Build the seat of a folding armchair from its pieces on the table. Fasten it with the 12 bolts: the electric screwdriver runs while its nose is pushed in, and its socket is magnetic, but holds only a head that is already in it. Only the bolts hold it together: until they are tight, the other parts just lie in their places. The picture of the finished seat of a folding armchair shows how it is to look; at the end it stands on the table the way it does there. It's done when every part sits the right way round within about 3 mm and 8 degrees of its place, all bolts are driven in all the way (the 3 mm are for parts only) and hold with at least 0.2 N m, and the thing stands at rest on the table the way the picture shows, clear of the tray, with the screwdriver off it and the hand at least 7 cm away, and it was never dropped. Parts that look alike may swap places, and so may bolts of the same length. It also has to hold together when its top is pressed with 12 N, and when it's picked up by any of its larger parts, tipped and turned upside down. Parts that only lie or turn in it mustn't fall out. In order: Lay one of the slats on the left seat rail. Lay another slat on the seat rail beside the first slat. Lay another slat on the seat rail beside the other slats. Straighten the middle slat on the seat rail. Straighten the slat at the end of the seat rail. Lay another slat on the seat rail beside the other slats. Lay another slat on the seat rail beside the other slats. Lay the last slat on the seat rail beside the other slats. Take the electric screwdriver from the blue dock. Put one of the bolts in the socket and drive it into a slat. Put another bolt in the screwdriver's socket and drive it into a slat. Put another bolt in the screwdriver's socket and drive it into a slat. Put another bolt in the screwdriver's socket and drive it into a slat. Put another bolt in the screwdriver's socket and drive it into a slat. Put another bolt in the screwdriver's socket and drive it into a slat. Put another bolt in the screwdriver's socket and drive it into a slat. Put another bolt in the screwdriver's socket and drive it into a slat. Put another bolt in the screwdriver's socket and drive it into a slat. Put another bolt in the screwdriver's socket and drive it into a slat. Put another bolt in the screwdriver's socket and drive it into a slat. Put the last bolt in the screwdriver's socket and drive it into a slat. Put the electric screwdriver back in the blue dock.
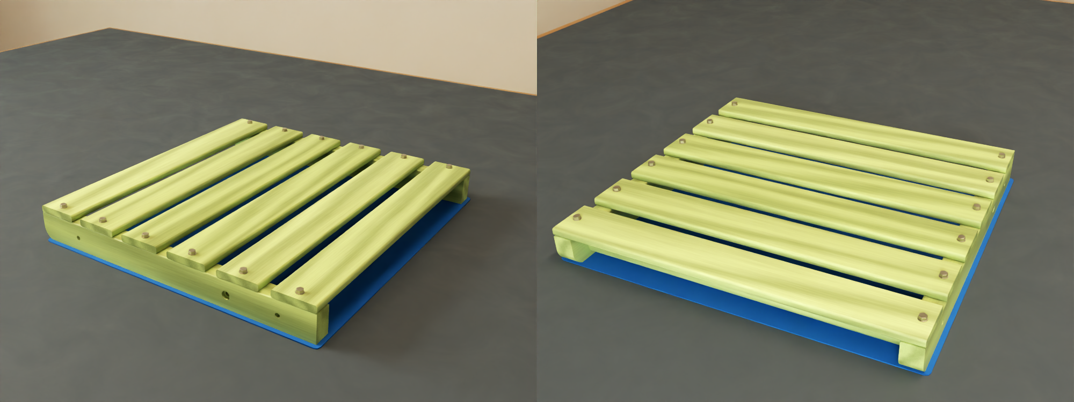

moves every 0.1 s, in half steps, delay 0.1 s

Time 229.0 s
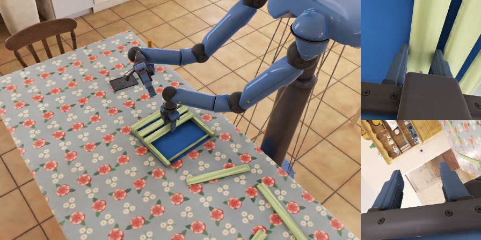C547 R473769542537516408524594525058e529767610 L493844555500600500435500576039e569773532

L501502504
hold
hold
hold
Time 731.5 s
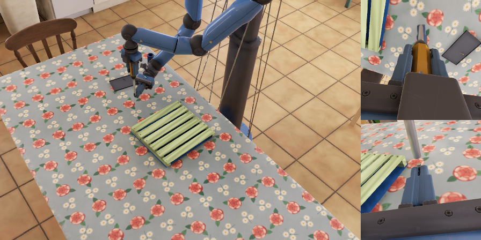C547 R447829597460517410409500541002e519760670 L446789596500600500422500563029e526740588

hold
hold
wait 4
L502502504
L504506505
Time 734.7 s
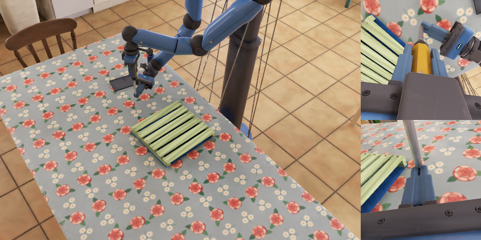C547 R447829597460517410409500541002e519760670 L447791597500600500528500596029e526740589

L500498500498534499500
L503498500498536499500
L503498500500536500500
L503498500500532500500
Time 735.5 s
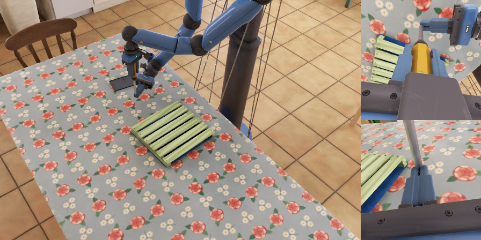C547 R447829597460518410409500541002e519760670 L447791597500600499560501580029e526740589

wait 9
R500500500500500500514
R500500500500500500508
hold
hold
L500496500
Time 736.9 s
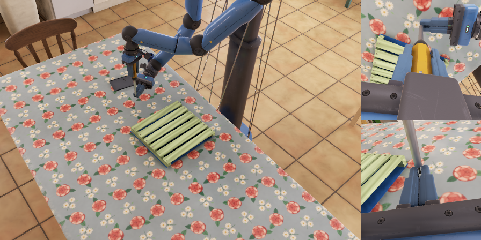C547 R447829597460518410409500540016e519760670 L447792597500600499560501580029e526740589

hold
hold
hold
R504500505
R508506519
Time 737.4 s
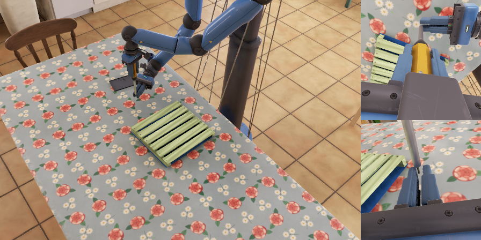C547 R447829597460518410409500541010e519760670 L447791597500600499560501580029e526740589

R508512529502496507500 L504498495
R494510521510486523500 L511500478
R477502508517476540500 L522502457
R469500502520470550500 L530504433
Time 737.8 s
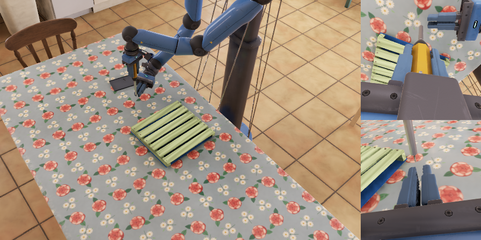C547 R446831601465518408407487533010e515759669 L449792593500600499560501580029e528742587

R466502499522468554500 L537508418
R464502498522468554500 L540508410
R466502499522468554500 L541508408
R468502503522468554500 L543510410
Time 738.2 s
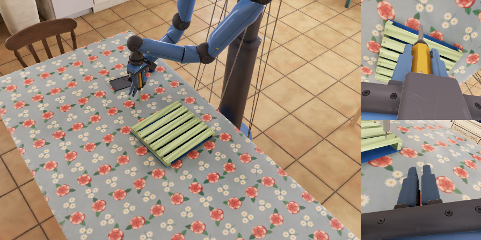C547 R439831601480521404416446506010e499757666 L457794575500600499560501580029e536747579

R469504504522466554500 L544510411
R470504507521466553500 L543508412500500500500
R473504510521464553500 L542506414
R473506512521464553500 L541506411
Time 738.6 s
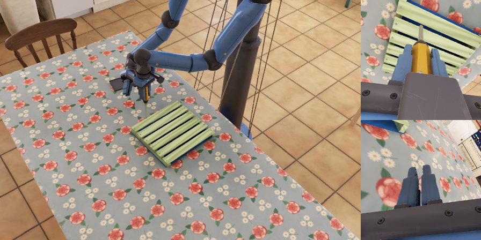C547 R432832603494531405447419477010e486754665 L466796555500600500560500580029e543750573

R475506514519462552500 L541506408
R476506515518462549500 L541508411
R477506518518460549500 L541508411
R480506520517460550500 L544506411
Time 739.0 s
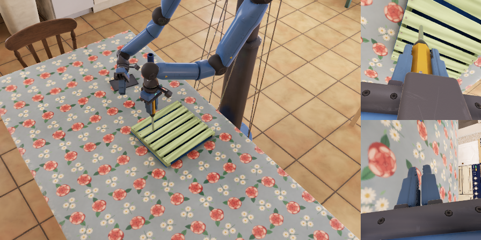C547 R427834605505543410486411457010e478750665 L474798538500600500560500580029e547751568

R480504523516458549500 L544504411
R481504526516458549500 L544502411
R482506527517456548500 L541502411
R489508532516454545500 L537506420
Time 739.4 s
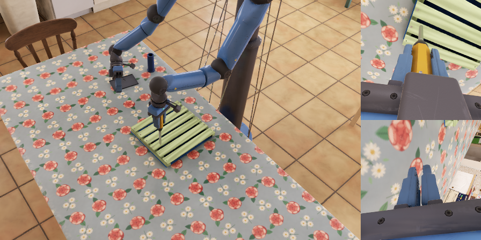C547 R422835611514559420540423450010e472747664 L485799515500600500560500580029e550750559

R489506534516454545500 L530508433
R495506536518452543500 L517510460
R500506537517450540500 L508512483
R501506538517448538500 L502508497
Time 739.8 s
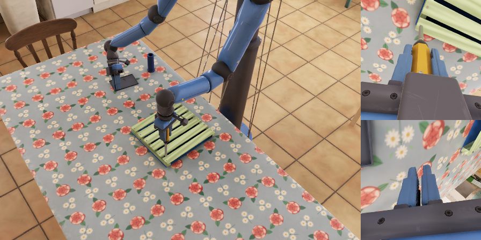C547 R420836619518574436578449464010e475748664 L490802503500600500560500580029e550749555

R504506538518448536500
R506504539519446534500 L500500500
R510506543519446532500
R512504544520444530500
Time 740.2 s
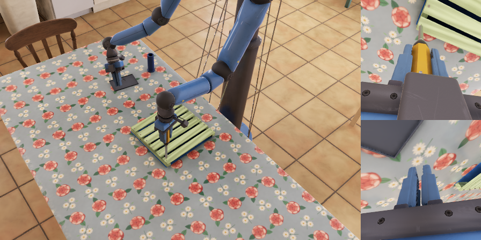C547 R421838628519587455597477496010e481751664 L490803502500600499560501580029e550749555

R516504545520444527500 L501498498
R518506546521444526500
R520506547521442526500 L502500501
R521504548524442525500
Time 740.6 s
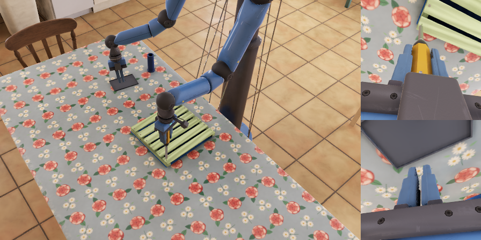C547 R424839636516595474595493531010e487754664 L490804502500600499560500580029e550749555

R520506547522446524500
R516516539518454519500 L500496500
R511528528515468514500
R506530515508482509500
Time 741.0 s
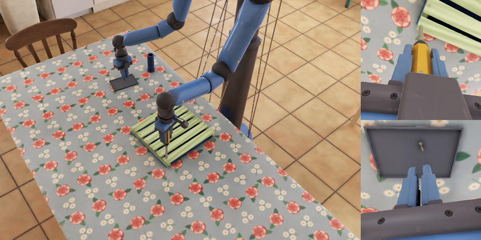C547 R428841647504600496573500568010e499757665 L490804502500600499560501580029e550749555

R504524505
R500512500
hold
R500500500
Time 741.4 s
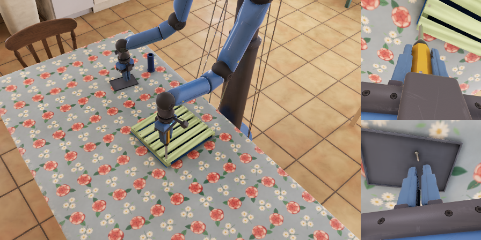C547 R428846648502600499570500572010e499757665 L490804502500600499560501580029e550749555

hold
hold
hold
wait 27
R498500503
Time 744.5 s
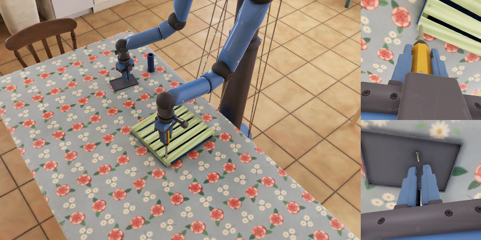C547 R428846648502600498570500572010e499757665 L490804502500600499560501580029e550749555

R491504508 L502500501
R488510513500498500500 L500504503
R490512510 L500504503
R496512505 L500502503
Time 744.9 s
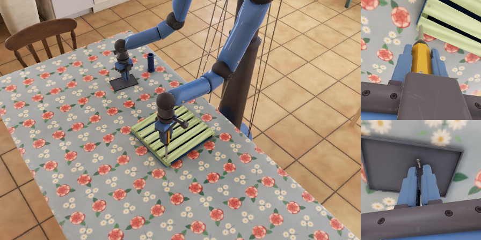C547 R426848650502600499569500572010e496757665 L490805502500600499560501580029e550749555

R499508502 L502504501
R500506500 L501504498
R500506500 L501504498
R502506501 L501502498
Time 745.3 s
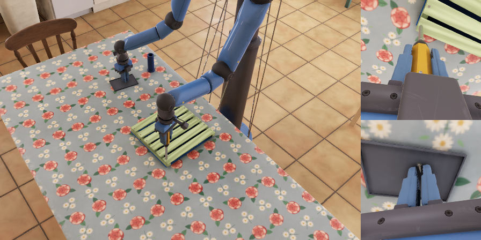C547 R426850650502600499569500572010e495756665 L490806502500600500560500580029e550749555

R500504500 L503500500
R500504500500500500490
L500498503
L498498503500500497500
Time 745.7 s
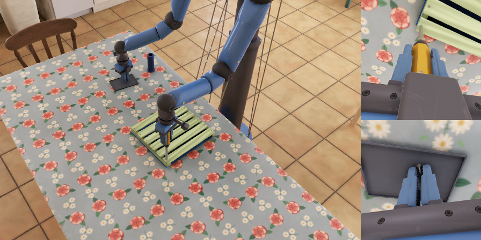C547 R426850650502600499569500572003e495756665 L491806502499600499560501580029e551749555

L494498501
L497498498
L501498498
L504498501
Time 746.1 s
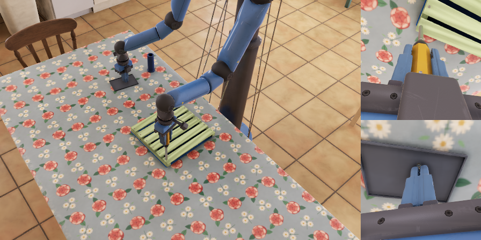C547 R426850650502600499569500572002e495756665 L490806502500600500560500580029e550749555

L502498504
L499498504
L497498500
hold
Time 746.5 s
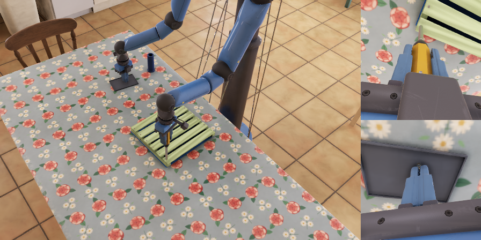C547 R426850650502600499569500572002e495756665 L490806502500600499560500580029e550749555

L501498498
hold
L502500501
hold
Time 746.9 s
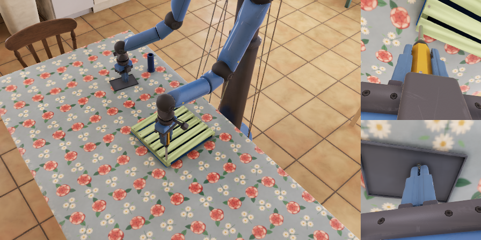C547 R426850650502600499569500572002e495756665 L490807502500600500560500580029e550749555

hold
hold
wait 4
R502488501 L500500500
R503470500499498502500 L500504500
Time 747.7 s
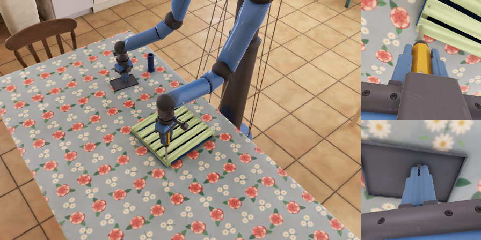C547 R426849650502600499569500572002e496757665 L490807502500600499560500580029e550749555

R504460488502492511500 L500508500
R508460473503484522500 L503510500
R516470459504476535500 L503510500
R522482447505468546500
